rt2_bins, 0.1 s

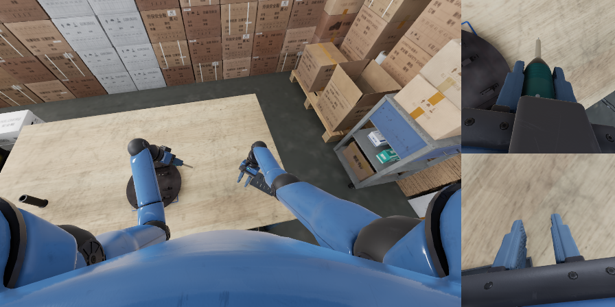R 440 -75 81, -46 34 -82, 57 82 2, 34. L 496 254 229, 20 -36 -91, -43 -87 25, 36. Base. Camera 98 -1 993, 50 -1 -87, -2 -100 0

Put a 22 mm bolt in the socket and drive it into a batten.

0 126 121 127 125 123 159 163 131 146 127 134 132 143 183 128 128 128
